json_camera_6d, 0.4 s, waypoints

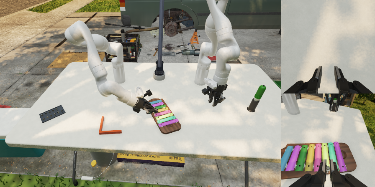R 80 97 986, 79 39 47, 22 52 -82, 8. L 438 47 1005, 3 78 62, -33 -58 74, 30. Camera 790, -3 -78 -62
{"right": {"position": [0.080, 0.097, 0.986], "rotation": [0.568, -0.756, -0.326, 0.223, 0.523, -0.822], "gripper": 0.008}, "left": {"position": [0.438, 0.047, 1.005], "rotation": [-0.945, 0.225, -0.237, -0.325, -0.583, 0.745], "gripper": 0.030}}

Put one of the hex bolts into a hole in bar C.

{"right": {"position": [0.172, 0.112, 0.975], "rotation": [0.353, -0.841, -0.411, 0.299, 0.517, -0.802], "gripper": 0.005}, "left": {"position": [0.438, 0.047, 1.005], "rotation": [-0.945, 0.225, -0.237, -0.325, -0.583, 0.744], "gripper": 0.030}}
